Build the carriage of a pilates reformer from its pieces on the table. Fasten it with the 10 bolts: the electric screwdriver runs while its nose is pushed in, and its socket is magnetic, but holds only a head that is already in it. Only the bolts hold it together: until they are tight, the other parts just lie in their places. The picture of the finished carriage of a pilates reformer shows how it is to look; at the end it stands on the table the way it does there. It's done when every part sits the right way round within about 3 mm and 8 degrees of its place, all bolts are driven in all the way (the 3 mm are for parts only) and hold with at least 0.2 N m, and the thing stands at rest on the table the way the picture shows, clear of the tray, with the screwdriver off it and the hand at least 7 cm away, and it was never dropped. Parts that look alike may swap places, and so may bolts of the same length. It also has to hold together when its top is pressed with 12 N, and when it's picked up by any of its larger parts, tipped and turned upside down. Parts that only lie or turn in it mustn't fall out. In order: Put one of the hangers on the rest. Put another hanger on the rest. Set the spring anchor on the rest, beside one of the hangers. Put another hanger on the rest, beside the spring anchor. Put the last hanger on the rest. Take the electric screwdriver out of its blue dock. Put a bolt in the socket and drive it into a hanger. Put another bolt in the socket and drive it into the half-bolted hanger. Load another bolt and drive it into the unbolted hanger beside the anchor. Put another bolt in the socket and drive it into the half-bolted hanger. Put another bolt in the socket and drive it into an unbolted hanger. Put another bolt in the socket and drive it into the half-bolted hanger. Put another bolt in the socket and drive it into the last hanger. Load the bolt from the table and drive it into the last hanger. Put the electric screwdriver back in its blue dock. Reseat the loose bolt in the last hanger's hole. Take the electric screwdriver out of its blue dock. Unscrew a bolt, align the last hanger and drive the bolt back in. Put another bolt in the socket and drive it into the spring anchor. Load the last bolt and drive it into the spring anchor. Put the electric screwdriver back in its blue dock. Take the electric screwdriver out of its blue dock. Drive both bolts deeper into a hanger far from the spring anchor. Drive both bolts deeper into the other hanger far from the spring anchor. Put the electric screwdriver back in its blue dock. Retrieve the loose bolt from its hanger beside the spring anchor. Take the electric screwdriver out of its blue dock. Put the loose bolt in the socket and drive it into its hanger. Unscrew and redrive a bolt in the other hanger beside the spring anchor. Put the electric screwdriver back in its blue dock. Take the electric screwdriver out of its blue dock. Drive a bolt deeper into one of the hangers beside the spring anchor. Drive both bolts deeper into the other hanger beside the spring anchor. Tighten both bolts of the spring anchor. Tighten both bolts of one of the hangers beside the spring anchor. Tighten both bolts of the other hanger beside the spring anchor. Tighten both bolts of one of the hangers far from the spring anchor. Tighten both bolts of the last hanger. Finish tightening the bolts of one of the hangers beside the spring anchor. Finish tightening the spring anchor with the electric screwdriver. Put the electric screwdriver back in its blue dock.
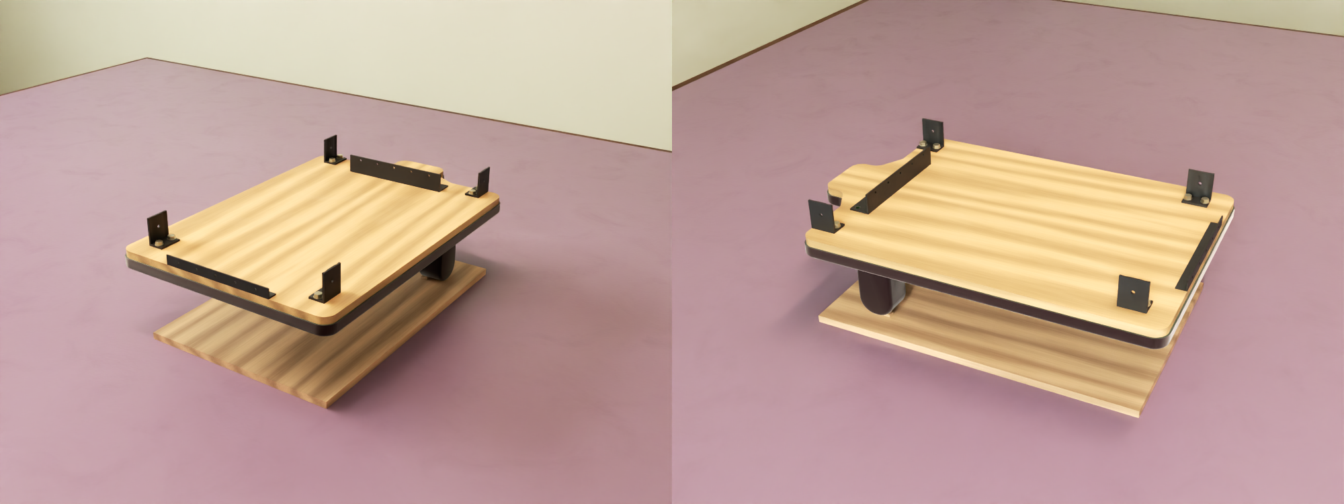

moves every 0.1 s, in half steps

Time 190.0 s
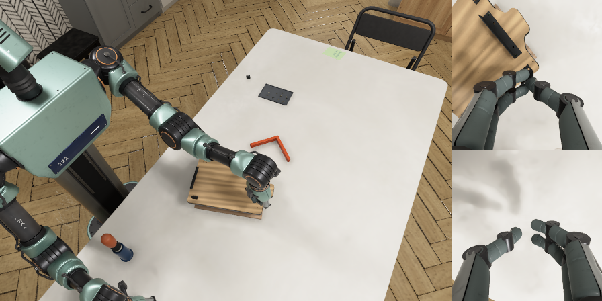C556 R427759274516599500583487554012t500485646i512514646m488514647e354731312 L517730356501599512560509421000t500507645i512496647m488496646e453688397

L501514502
L500524500
L500532497500502500500
L499536498
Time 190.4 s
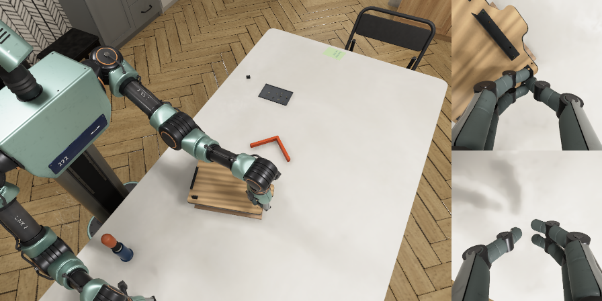C556 R427759274516599500583487554012t500485646i512514646m488514647e354731312 L517735355501599512560509420000t500507645i512496647m488496646e453687397

L499534498
L497524500
L498514501
L498504501
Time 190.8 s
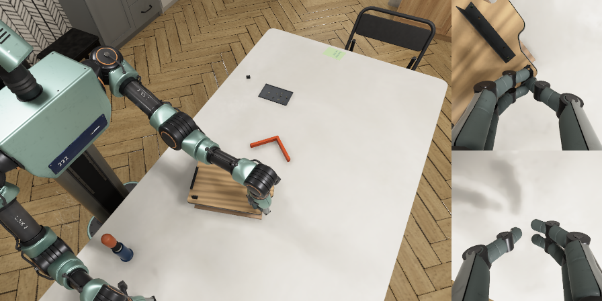C556 R428759274516599500583487554012t500485646i512514646m488514647e354731312 L517741355501599512559509420000t500507645i512496647m488496646e453687397

hold
L497498502
hold
hold
